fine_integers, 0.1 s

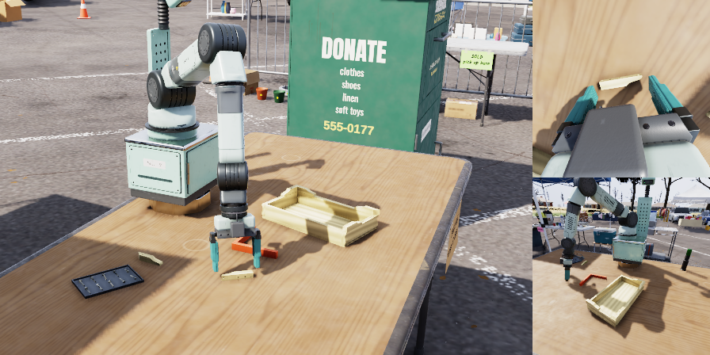R 375 -359 35, 12 -16 -98, -80 -60 0, 94. Camera 987 -1631 770, -37 87 -34, 92 39 2
37456,-35902,3451,27130,-13621,2817,9376

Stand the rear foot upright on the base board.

37454,-35902,2853,27134,-13618,2823,9376
